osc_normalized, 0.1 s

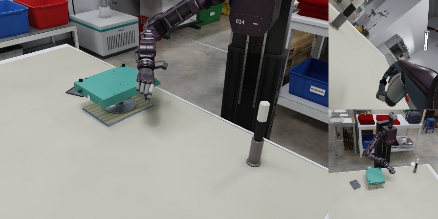R 544 -207 133, 40 8 -91, 71 61 36, 4, tips 14 28 90, 15 52 91, 5 37 57, -9 35 51, -18 34 46. Base. Camera 1391 361 705, -74 -43 -51, -51 86 1

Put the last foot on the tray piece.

[0.045, -0.126, 0.034, 0.007, 0.057, -0.025, 0.99, 0.000, 0.000, 0.000, 0.000, 0.000, 0.000, 0.000, 0.000, 0.000, 0.000, 0.000, 0.000, 0.000, 0.000, 0.000, 0.000, 0.000, 0.000]
